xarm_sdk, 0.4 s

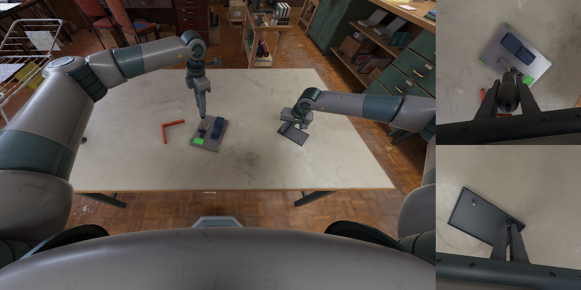R 631 -376 17, 20 -5 -98, 27 96 1, 7. L 649 71 171, -1 0 -100, -88 -48 1, 34. Base. Head -1 56. Camera 126 -2 645, 55 0 -84, -1 -100 0
right.set_servo_cartesian([631.3, -375.6, 17.2, 179.7, 11.8, 164.1])
right.set_gripper_position(44)
left.set_servo_cartesian([648.5, 71.2, 171.1, 179.7, 0.1, -61.6])
left.set_gripper_position(228)
base.move(0.0, 0.0, 0.0)
head.move(-0.5, 56.5)

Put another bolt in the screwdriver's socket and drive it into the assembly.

right.set_servo_cartesian([631.7, -375.6, 17.1, 179.7, 11.9, 164.1])
right.set_gripper_position(50)
left.set_servo_cartesian([648.6, 71.3, 165.6, 179.7, 0.1, -61.6])
left.set_gripper_position(162)
base.move(0.1, 0.1, 0.0)
head.move(-0.7, 56.5)
